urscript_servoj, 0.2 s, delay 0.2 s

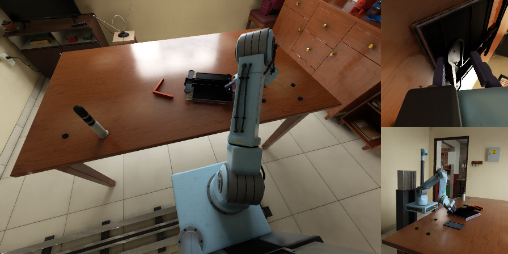R joints 18 52 -31 94 37 96 91, 550 -214 43, 26 66 -71, 25 66 71, 45. Torso joints 417. Base. Camera 7 168 630, 52 -13 -84, -24 -97 0
servoj([0.3169, 0.9124, -0.5363, 1.6410, 0.6521, 1.6781, 1.5813])
rq_move(96)
set_torso([0.417])
set_base([0.000, 0.000, 0.0000])

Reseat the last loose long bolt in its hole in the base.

servoj([0.3145, 0.9143, -0.5352, 1.6412, 0.6560, 1.6765, 1.5819])
